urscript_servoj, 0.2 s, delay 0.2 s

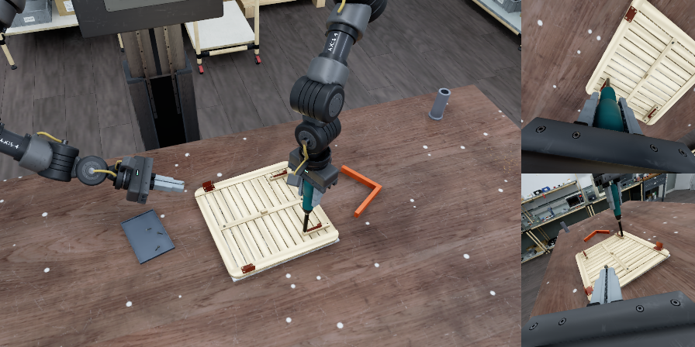R joints 50 39 -110 101 13 4 -128, 423 -39 140, 24 91 -34, 96 -28 -8, 2. L joints 92 22 -127 79 -55 8 -98, 582 248 177, 0 0 -100, -92 -39 0, 34. Torso joints 870. Base. Camera 1189 -86 1007, -63 22 -74, 32 95 1
servoj([0.8759, 0.6770, -1.9233, 1.7561, 0.2286, 0.0737, -2.2294]) # right
rq_move(251) # right
servoj([1.6069, 0.3810, -2.2157, 1.3721, -0.9578, 0.1459, -1.7107]) # left
rq_move(175) # left
set_torso([0.870])
set_base([0.000, 0.000, 0.0000])

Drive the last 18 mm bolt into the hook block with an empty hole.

servoj([0.8039, 0.5853, -1.8947, 1.6565, 0.3725, 0.1971, -2.3227]) # right
rq_move(249) # right
servoj([1.5996, 0.3790, -2.2172, 1.3654, -0.9522, 0.1442, -1.7142]) # left
rq_move(254) # left
set_base([0.000, 0.000, 0.0001])
